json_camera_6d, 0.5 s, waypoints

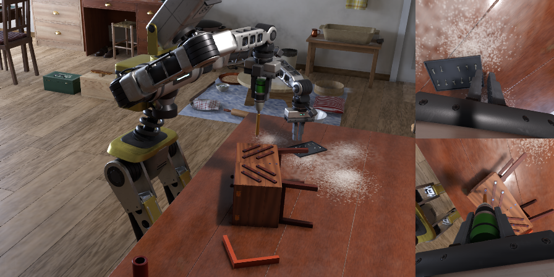R 177 -146 1644, -2 91 41, 86 23 -45, 37. L 361 -5 1965, -3 92 39, -98 5 -19, 12. Base. Camera 885, 2 -91 -41
{"right": {"position": [0.177, -0.146, 1.644], "rotation": [0.506, -0.347, 0.790, 0.862, 0.228, -0.452], "gripper": 0.037}, "left": {"position": [0.361, -0.005, 1.965], "rotation": [0.193, 0.389, -0.901, -0.981, 0.051, -0.189], "gripper": 0.012}, "base": [0.000, 0.000, 0.000]}

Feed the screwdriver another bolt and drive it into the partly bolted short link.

{"right": {"position": [0.180, -0.142, 1.645], "rotation": [0.505, -0.344, 0.792, 0.863, 0.227, -0.452], "gripper": 0.000}, "left": {"position": [0.377, 0.020, 2.002], "rotation": [0.448, 0.379, -0.810, -0.893, 0.164, -0.418], "gripper": 0.012}, "base": [0.000, 0.000, 0.000]}
